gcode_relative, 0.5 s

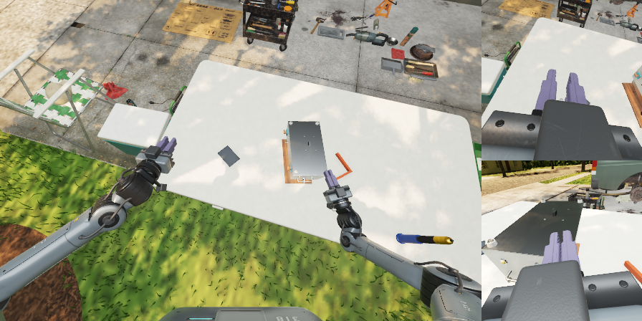R 460 -390 973, 97 23 -3, 23 -97 12, 6. L 506 247 1187, 89 -16 -42, -18 -98 0, 18. Base. Head 0 69. Camera 216 0 1758, 36 0 -93, 0 -100 0

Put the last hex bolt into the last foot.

T1 G91 G1 X0.8 Y-0.1 Z-2.0 A0.0 B0.0 C0.0 S0.1
